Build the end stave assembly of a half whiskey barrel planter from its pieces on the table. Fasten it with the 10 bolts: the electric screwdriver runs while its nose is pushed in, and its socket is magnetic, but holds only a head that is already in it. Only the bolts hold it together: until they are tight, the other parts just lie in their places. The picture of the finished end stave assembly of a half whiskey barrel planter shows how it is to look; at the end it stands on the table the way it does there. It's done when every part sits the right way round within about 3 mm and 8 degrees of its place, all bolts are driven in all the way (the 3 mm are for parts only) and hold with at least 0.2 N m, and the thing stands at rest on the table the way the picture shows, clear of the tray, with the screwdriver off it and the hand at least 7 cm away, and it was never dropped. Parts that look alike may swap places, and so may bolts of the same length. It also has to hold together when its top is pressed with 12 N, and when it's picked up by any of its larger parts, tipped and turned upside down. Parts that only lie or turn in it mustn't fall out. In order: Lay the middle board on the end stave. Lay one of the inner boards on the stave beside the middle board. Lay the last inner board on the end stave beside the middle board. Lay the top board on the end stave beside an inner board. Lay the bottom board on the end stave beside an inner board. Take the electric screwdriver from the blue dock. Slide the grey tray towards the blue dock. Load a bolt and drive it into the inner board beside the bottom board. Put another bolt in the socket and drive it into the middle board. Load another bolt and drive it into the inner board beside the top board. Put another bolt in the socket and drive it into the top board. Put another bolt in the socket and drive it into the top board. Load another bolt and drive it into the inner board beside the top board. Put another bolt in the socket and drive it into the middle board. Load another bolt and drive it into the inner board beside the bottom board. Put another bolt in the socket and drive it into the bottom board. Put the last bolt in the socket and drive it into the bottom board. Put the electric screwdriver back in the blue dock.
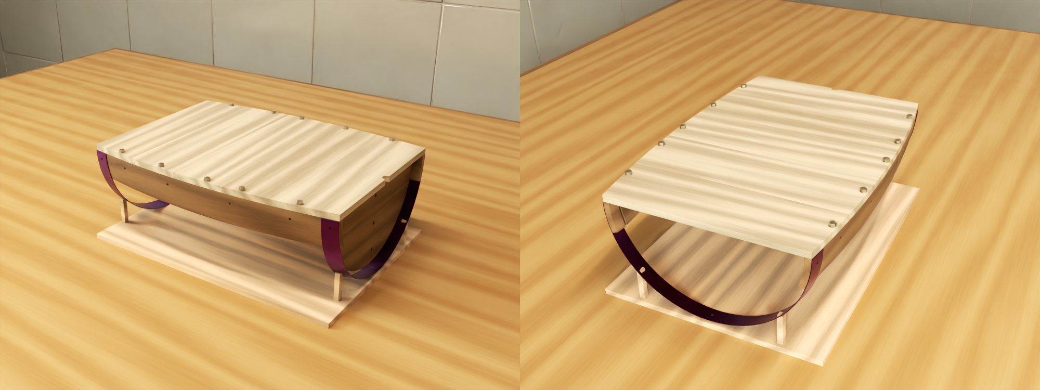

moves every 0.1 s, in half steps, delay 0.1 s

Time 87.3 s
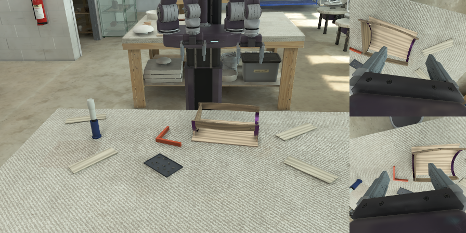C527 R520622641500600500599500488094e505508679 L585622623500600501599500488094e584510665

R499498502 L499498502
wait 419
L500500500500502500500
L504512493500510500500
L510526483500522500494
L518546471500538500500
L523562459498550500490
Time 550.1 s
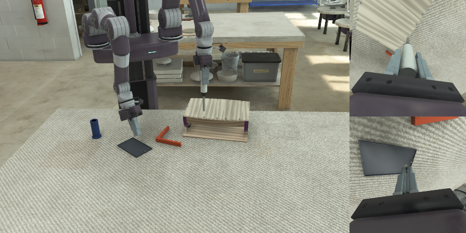C527 R452686576529589465585459467002e440567588 L529632591500600500518500402034e512520632

R535480551540544445500
R538482555546544444500
R539484558554542444500
R543486559561538444500
R543486559565534447500
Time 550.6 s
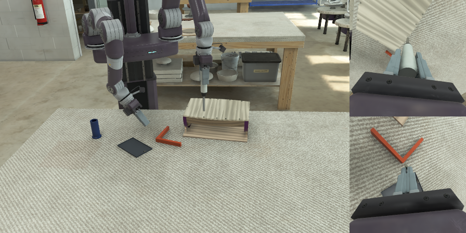C527 R462681590561577482535453419002e434569585 L529632591500600500518500402034e512520632

R544484561571528452500
R540484554564520458500
R528486538548514470500
R516490525531506482500
R505496513512502491500
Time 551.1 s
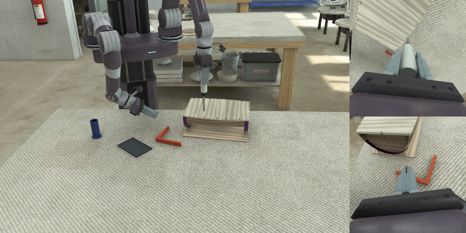C527 R473677603584555503506497400002e431579583 L529632591500600500518500402034e512520632

R499498504
hold
hold
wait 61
L495490503
L489480505
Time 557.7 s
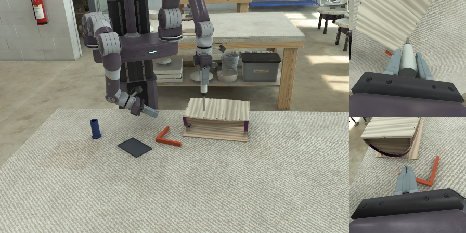C527 R473677604585552504505500400002e431581583 L529632591500600500518500402034e512520632

L471468507500502500500
L445454511500504500500
L424454518500506500500
L409462524500506500500
L401474526500504502500
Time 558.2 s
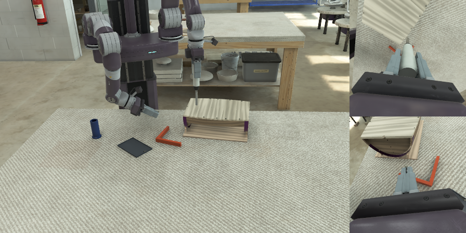C527 R473677604585552505505500400002e431581583 L518623594500600500516500401034e504514638

L399486525500504502500
L399498525500506502500
L397506525500506502500
L403514524500506502500
L414522521
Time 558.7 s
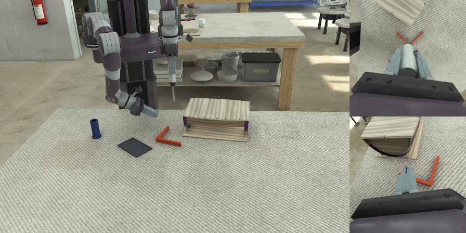C527 R473677604585552505505500400002e431581583 L491621600501600500511500401034e491510644

L432530517500504502500
L454534513
L471528509500502502500
L487518505
L495510503
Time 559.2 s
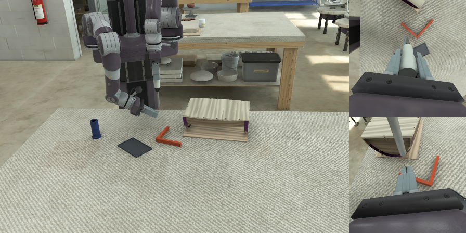C527 R473677604585552505505500400002e431581583 L475629604500600501508501400034e483513641

hold
hold
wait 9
L500498502
L499508502500506500500
L499516502500510500500
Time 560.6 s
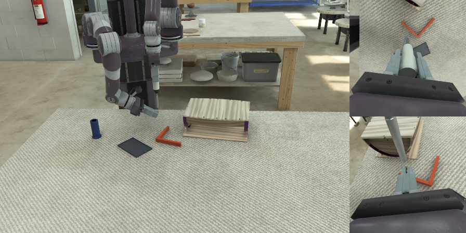C527 R473677604585552505505500400002e431581583 L474631604500600501508501400034e483514639

L498516500
L499510502
L499506502
hold
L499500502498496500500
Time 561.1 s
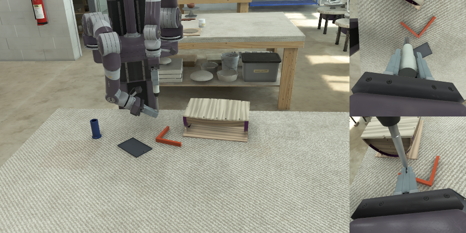C527 R473677604585552505505500400002e431581583 L474636604500600501503501400034e482517637

L499500504498492500500
L499500502500494500500
L500498500502494500500
L502498500
L505498503500496500500
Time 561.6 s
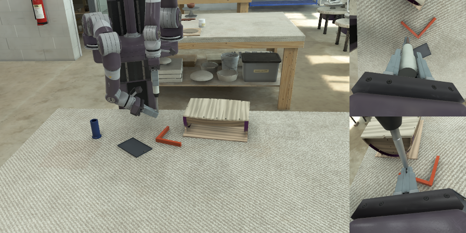C527 R473677604585552504505500400002e431581583 L474636604500600501508501400034e482517636

L503500505498496500500
L499498506
L497498505500498500500
L497496503502496500500
R500498500 L496496501
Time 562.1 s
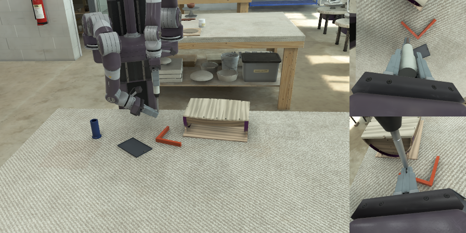C527 R473677604585552505505500400002e431581583 L474636604500600500511500401034e482517636

L498498499
L500498500500502502500
L502498501500506502500
L501498504500506500500
L499498504498504500500
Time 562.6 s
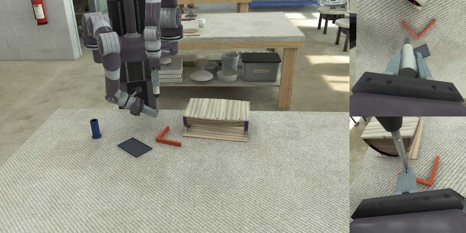C527 R473677604585552504505500400002e431581583 L474637604500600501510501401034e482518636

hold
L499498502500502500500
hold
hold
hold
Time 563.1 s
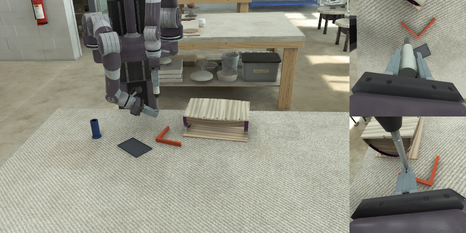C527 R473677604585552504505500400002e431581583 L474637604500600500508500400034e482518636

hold
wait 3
R500498502500500500506
hold
hold
hold
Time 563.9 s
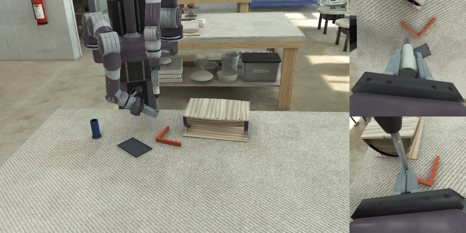C527 R473677604585552505505500400005e431581583 L474637604500600500508500400034e482518636

R492500502 L500494502
R482500500 L500488502
R469502491495504512500 L504480501
R454508478485510530500 L512470499
R450512465476512545500 L526462496500498500500
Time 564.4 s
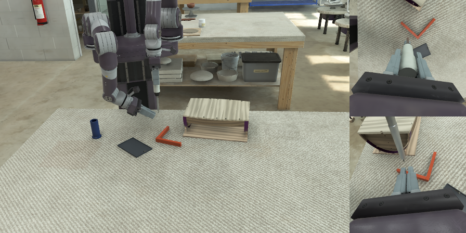C527 R468678602581558501503497400005e427580582 L475634604500600500508500400034e483516637

R457512449468510555500 L542460496
R468510438467510559504 L553466491500498500500
R477508431469510559504 L561474489500496500500
R485504432473508552497 L565480488
R490504434482506545500 L567488488500498498500
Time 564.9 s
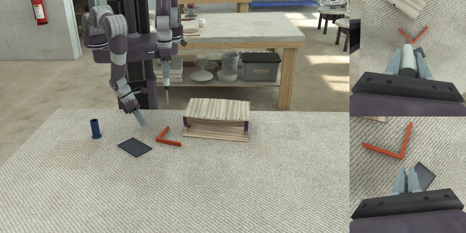C527 R458681586543586474503470405006e438565588 L488625601499600501511501401034e490512642

R496506439493496541497 L565496488500496498500
R503510444505484536500 L563502489
R506514447512474532500 L559510490500498498500
R504520448517468529500 L553516491500498498500
R503524452519466528500 L544520493
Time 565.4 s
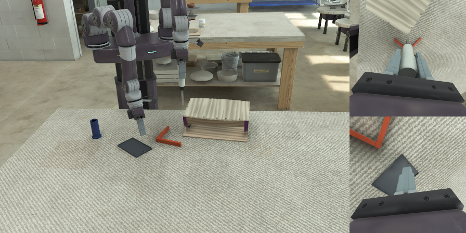C527 R458685569516596479526475407000e444560591 L506627598499600501513501401034e498513639

R503530460522464523500 L532522496500498498500
R501534471521468518500 L520522497
R498534482515476513500 L512518499
R496530493510486508500 L504512501
R498520499503494503500 L500506502
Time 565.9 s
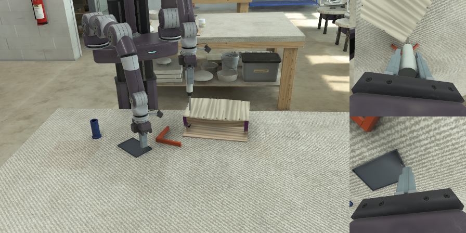C527 R459695560500600499554499416000e442573587 L513633596500600501514501401034e503517634

R499510502500498500500
L499498502
hold
hold
hold
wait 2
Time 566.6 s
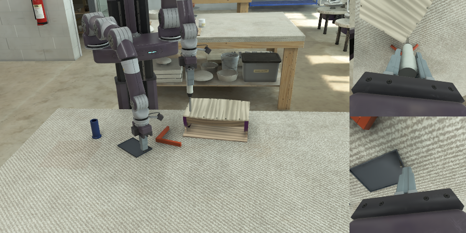C527 R458697560500600500555500417000e442577587 L513634596500600500514501401034e504518633

hold
hold
hold
hold
hold
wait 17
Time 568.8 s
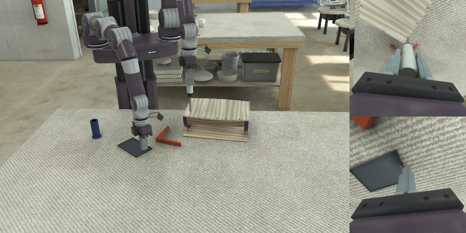C527 R458697560500600500555500417000e442577587 L513634596500600500514501401034e504518633

hold
hold
hold
hold
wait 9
R501502504 L500502502
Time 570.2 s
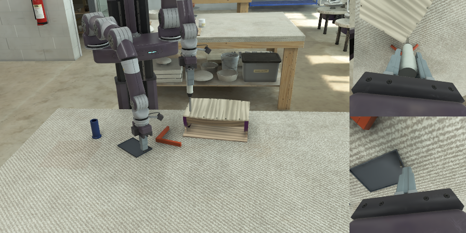C527 R458697560500600500555500417000e442577587 L513634596500600500514501401034e504518633

R503508505 L503508503
R506516507 L503508503
R508522506 L500506502
R503518505 L499504502
R499512504 L497502503
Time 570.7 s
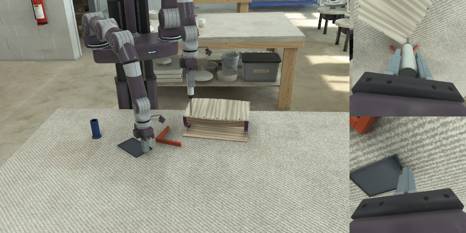C527 R460701561500600500555500417000e443581588 L514637596500600500514500401034e504520632

R497506505 L497500503
R496500507 L497500503
R494498510
R494498510 L498498500
R492498508
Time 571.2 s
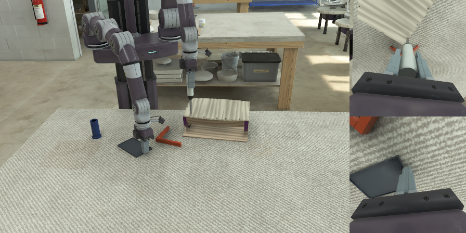C527 R459703563500600500555500417000e443582588 L514637596500600500514500401034e504520632

R492498508
R492498510 L499496502
R492498510
R494498510
R494500510
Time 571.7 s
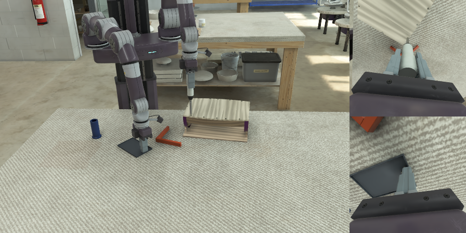C527 R458703565500600500555500417000e443581588 L514638596500600500514501401034e504520631

R494500510
R494498510
R494496510
R494496508
R495490505
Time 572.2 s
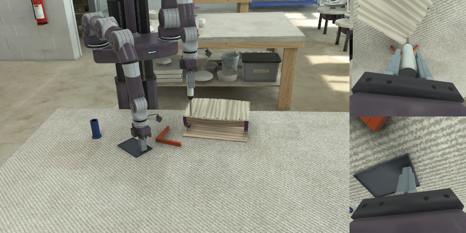C527 R456703567500600500555500417000e443580588 L514638596500600500514501401034e505520631

R498482500498496499500
R500480498491482496500
R500482498484468492514
R502484500472456488506
R500486498464448486507
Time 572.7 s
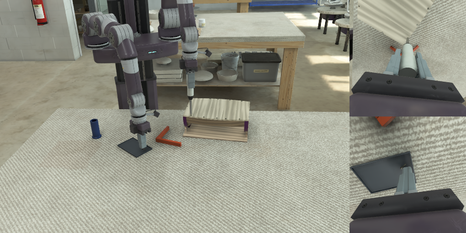C527 R457698567506599491569489428000e443575588 L514638596500600501514501401034e505520631

R500486498456444490500
R502486500455446492500
R502488500460440497500
R502490501467430502504
R503490503477420508500e469504475
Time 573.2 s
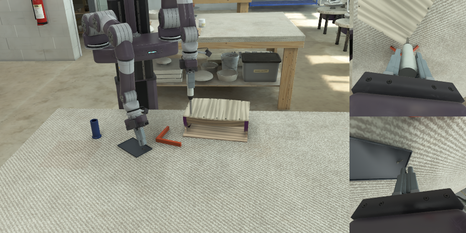C527 R457695567526589464593467485006e442574589 L514638596500600500514500401034e505520631

R505490503486410512500
R503494505487406515500
R501494506484404518500
R502494508482404519500
R502496510482406519500
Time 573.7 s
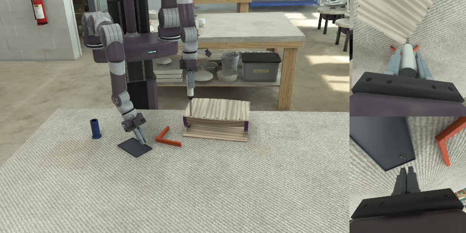C527 R459693568540589480571483568006e434573583 L514638596500600501514501401034e505520631

R500502508483422514500
R498510509484440512500
R499514506492464508500
R499514504497486503500
R499508502
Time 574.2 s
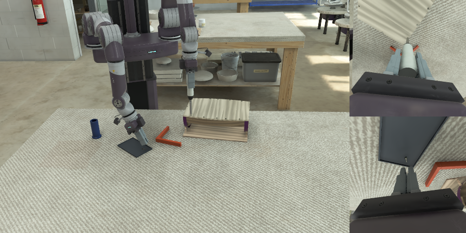C527 R459696569538592491523500597006e433573583 L514638596500600501514501401034e505520631

hold
hold
hold
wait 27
R498504500500504500500 L499498502
R498510500500510500500 L499500502
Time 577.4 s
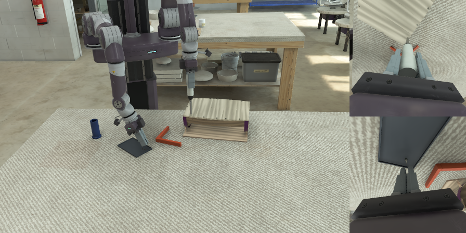C527 R459697569538592491524500597006e433575583 L514638596500600501514501401034e505520631

R499518502500512500500 L498504500
R499522502500510500500 L498506500
R498520500 L499508502
R500514500 L499508502
R499508502 L499508502
